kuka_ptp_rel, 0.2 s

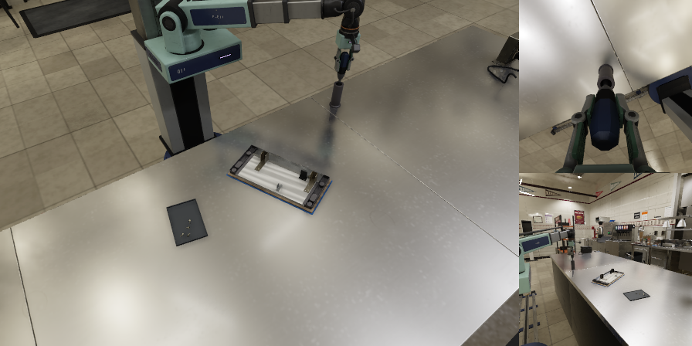R joints -42 99 100 100 0 -99 66, 541 434 941, 1 0 -100, -41 -91 0, 30. Torso joints 580. Base. Camera 1359 -471 1647, -56 36 -74, 55 84 -1

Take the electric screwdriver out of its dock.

PTP_REL {A1 -0.01, A2 2.80, A3 3.5, A4 3.5, A5 0.00, A6 -2.80, A7 -0.01}
GRIP(0.7)
